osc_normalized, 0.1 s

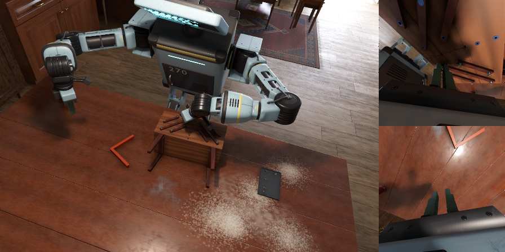R 524 -366 236, 0 0 -100, 67 74 -1, 18. L 326 79 170, -41 -31 -86, 73 -67 -11, 6. Base. Camera 1159 258 1019, -67 -14 -73, -30 95 9

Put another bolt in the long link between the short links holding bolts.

[0.000, 0.000, 0.000, 0.000, 0.000, 0.000, 0.67, 0.000, 0.000, -0.007, 0.000, 0.000, 0.000, 0.64, 0.000, 0.000, 0.000]
